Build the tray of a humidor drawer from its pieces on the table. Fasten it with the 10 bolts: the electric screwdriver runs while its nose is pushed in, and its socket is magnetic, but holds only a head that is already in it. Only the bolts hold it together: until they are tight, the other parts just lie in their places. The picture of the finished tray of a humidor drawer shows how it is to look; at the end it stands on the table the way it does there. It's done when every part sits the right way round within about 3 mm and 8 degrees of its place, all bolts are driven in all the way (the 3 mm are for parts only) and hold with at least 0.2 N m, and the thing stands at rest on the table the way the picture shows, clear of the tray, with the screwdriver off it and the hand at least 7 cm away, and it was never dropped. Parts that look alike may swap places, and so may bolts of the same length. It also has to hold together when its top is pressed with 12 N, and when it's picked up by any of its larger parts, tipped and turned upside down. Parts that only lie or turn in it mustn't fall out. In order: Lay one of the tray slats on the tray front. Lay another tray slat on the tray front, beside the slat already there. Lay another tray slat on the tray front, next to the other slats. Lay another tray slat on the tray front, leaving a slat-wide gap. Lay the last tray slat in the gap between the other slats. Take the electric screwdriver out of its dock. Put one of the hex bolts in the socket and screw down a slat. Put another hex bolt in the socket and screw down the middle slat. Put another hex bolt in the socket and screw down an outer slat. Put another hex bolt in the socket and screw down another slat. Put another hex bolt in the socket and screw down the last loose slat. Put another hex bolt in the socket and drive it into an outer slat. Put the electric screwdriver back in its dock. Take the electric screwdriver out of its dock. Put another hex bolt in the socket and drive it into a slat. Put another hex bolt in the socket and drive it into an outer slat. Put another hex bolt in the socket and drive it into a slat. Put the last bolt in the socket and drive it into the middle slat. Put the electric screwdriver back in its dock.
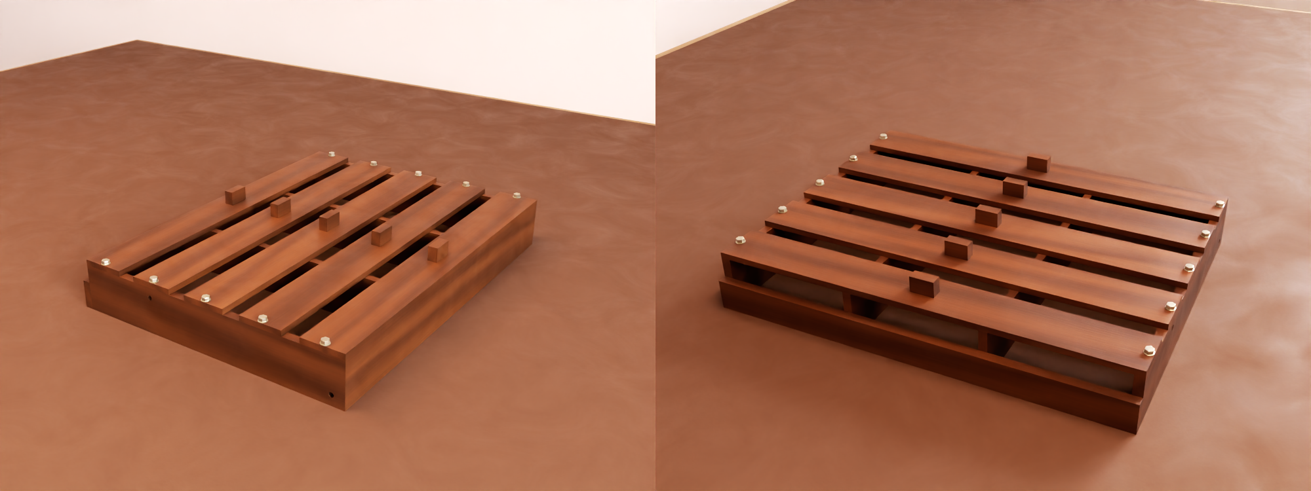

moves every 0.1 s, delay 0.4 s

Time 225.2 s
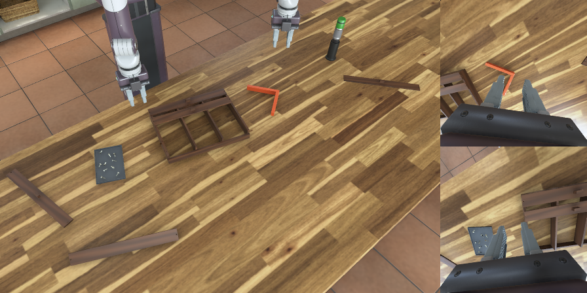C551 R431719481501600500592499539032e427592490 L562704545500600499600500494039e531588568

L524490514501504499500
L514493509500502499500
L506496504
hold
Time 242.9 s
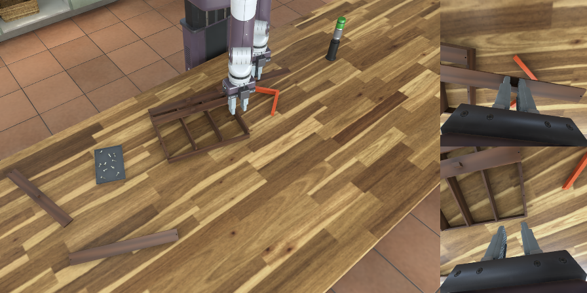C551 R517719471501600500592499539032e512592481 L535732528500600500592499539017e536605531

L500499501
hold
B500496500
B500487500
B500476500
B500466500
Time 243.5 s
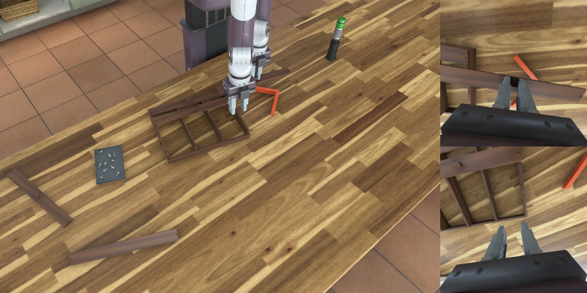C551 R517719471501600500592499539032e512592481 L535732528500600500592500539017e536605531

B500457500
B501449500
B501444500
B500440500
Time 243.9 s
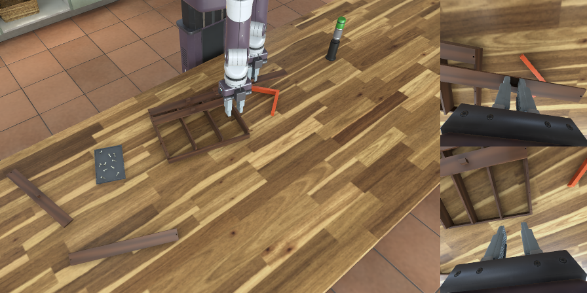C551 R512719468500600500592500539032e508592477 L530732524500600500592500539017e532605528

B500439500
B500439500
B500441499
B500446499
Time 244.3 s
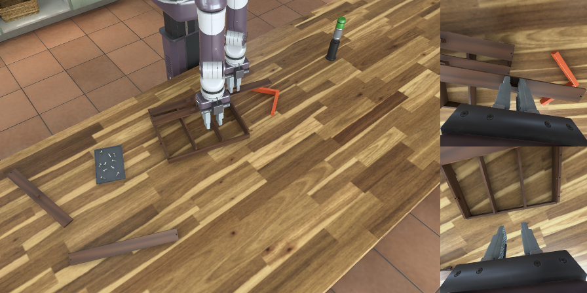C551 R493719453501600500592499539032e492592464 L512732510500600500592500539017e515605515

B501452500
B501460500
B500469500
B500479500
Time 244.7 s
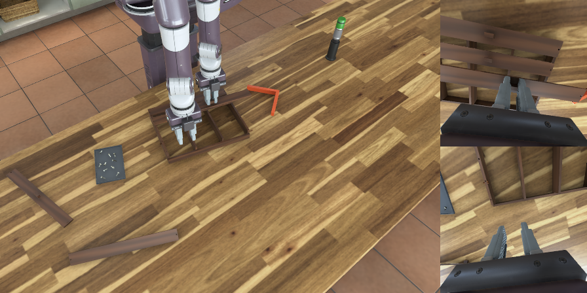C551 R472719437501600501592499539032e471592448 L491732493500600500592500539017e495605499

hold
hold
hold
hold
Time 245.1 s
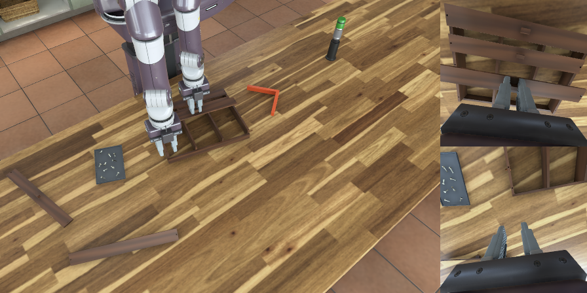C551 R460719427501600501592499539032e457592437 L479732483500600500592500539017e481605487

hold
hold
hold
hold
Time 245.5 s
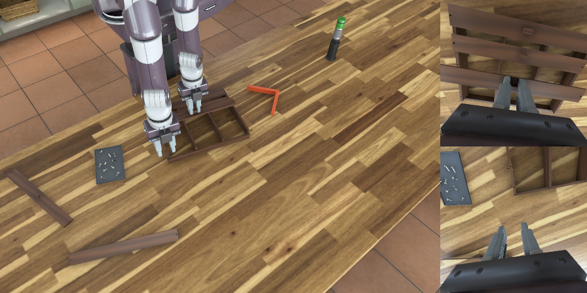C551 R460719427500600500592499539032e456592436 L479732483500600500592500539017e479605486

hold
hold
hold
hold
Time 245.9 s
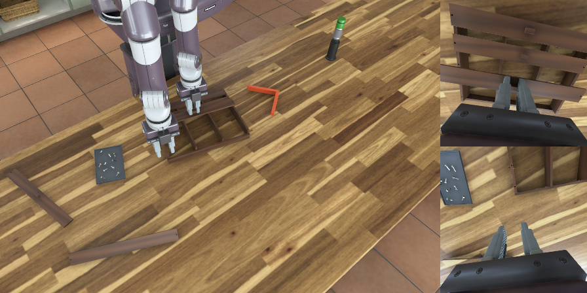C551 R459719426501600501592499539032e455592436 L478732483500600500592500539017e479605486

hold
hold
hold
hold
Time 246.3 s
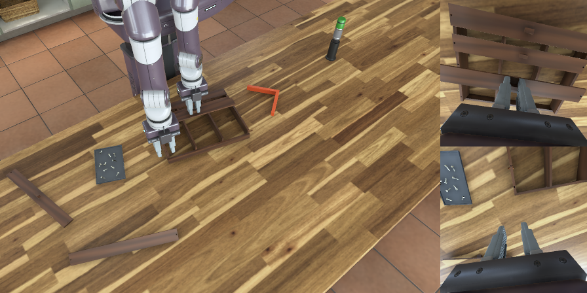C551 R460719426501600500592499539032e455592436 L478732483500600500592500539017e479605486

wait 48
L500500501
L501503502
L503507503
L504513505
L505516507
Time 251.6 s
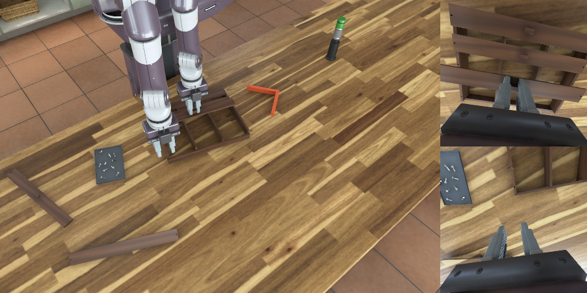C551 R460719426501600500592499539032e455592436 L478732483500600500592500539017e479605486

L504515506
L503513505500500500500
L502509504
L502505503
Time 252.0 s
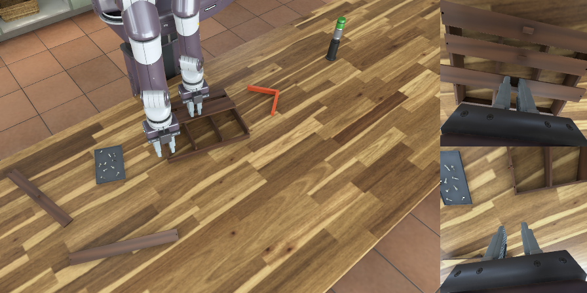C551 R460719426501600500592499539032e455592436 L479737484500600500592500539017e480608485

L501503502
L501502501
L501501500
L501501500
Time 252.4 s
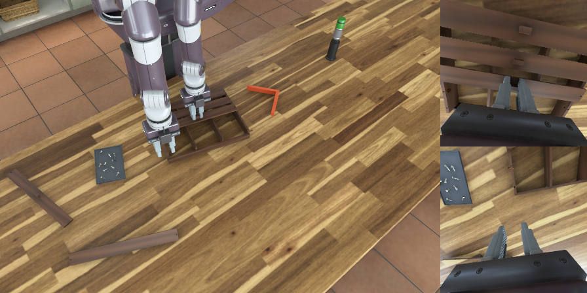C551 R460719426501600500592499539032e455592436 L480741485500600500592500539017e480614485

hold
hold
hold
hold
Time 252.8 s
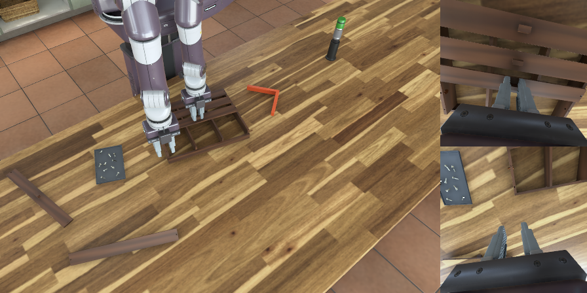C551 R460719426501600500592499539032e455592436 L481743485500600500592500538017e481616485

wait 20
L500500502
L499498501
L499497501
L499498501
L499501501
hold
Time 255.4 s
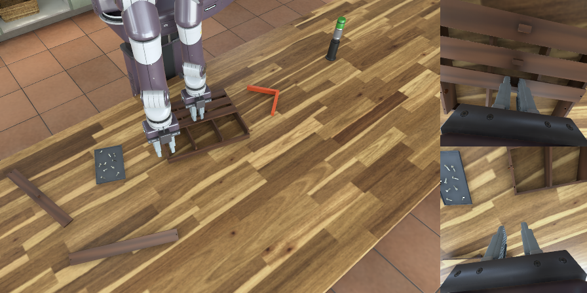C551 R460719426501600500592499539032e455592436 L481743485500600500592500539017e481616485

L500501501
hold
hold
hold
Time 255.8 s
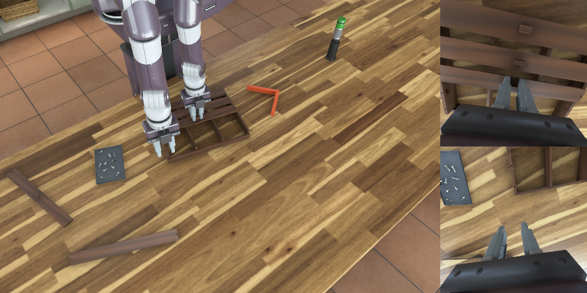C551 R460719426501600500592499539032e455592436 L480743485500600500592500539017e480615485

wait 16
L500500501500499500500
L501498501
hold
hold
L500500502
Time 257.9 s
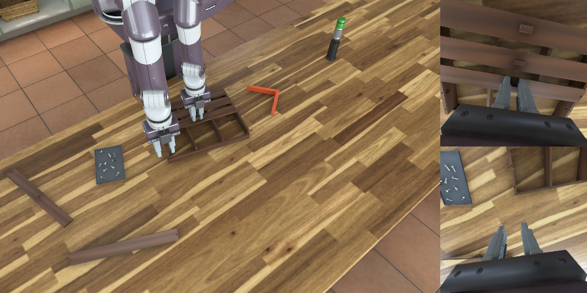C551 R460719426501600500592499539032e455592436 L480743485500600500592500539017e480616485

L500502501
L500502501
hold
hold
hold
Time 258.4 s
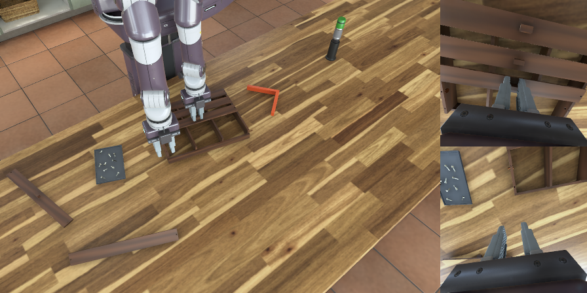C551 R460719426501600500592499539032e455592436 L481743485500600500592500539017e480615485

hold
hold
hold
hold
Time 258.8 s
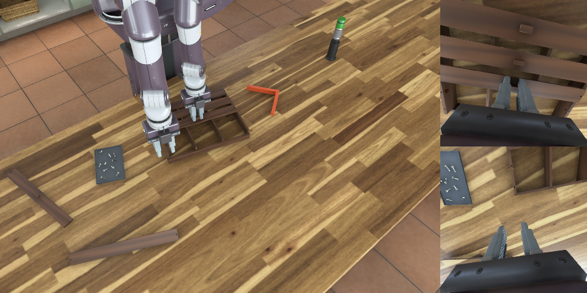C551 R460719426501600500592499539032e455592436 L481743485500600500592500539017e480616485

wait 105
L500501502500500500515
hold
hold
hold
R497499501500501500507 L500498501
R491500500500503500500 L500493501
R480501499500506500500 L501486501
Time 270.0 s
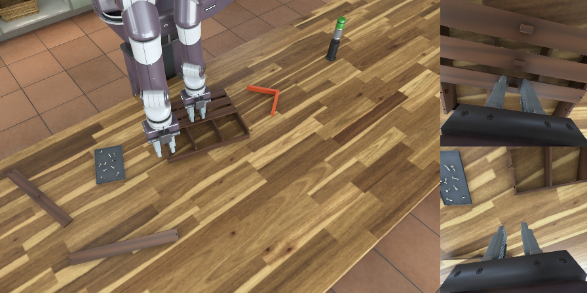C551 R460719426501600500592499539032e455592436 L480743485500600500592500539032e480616485

R467502497500509500500 L502479500
R459504496500512500500 L506477502
R456505495499513501500 L514478505
R455504494499514501500 L525483509
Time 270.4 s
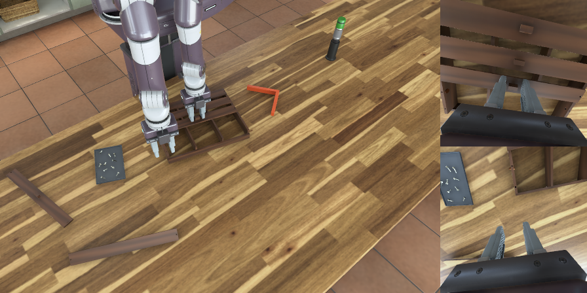C551 R458719426501600501593499537039e454593435 L480742485500600500592500539032e480615485

R455504494500514501500 L535490512
R454505495500513501500 L541493513
R454504496499513501500 L544492512
R453504497499514501500 L546492512
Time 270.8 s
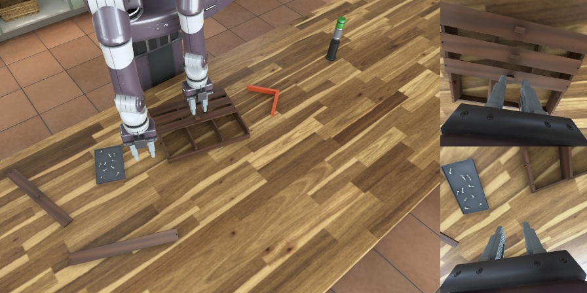C551 R441721423501600501598499522039e439594433 L483733486500600500592500539032e484606485

R454505497500514501500 L545493513
R456505496500513501500e461506487 L543494514
R458504496500513501500 L542495512
R459505496499512501500 L542496512
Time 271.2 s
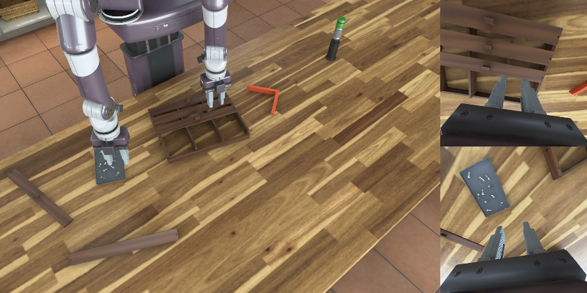C551 R422723419501600500600499502039e422596430 L500729490499600500592500539032e500602484

R458506496499513502500 L544496513
R456505495500513502500 L547494513
R453505496500514501500 L547493512
R452504496499514501500 L547492511
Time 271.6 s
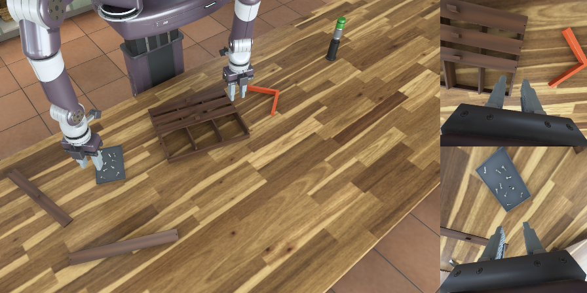C551 R402725416501600501598499482039e405598427 L519726496499600500592501539032e522599487

R454503495499513501500 L546491512500500499500
R456503494500513501500 L545492514
R456504494500513501500 L544492513
R461504497500512501500 L538493511
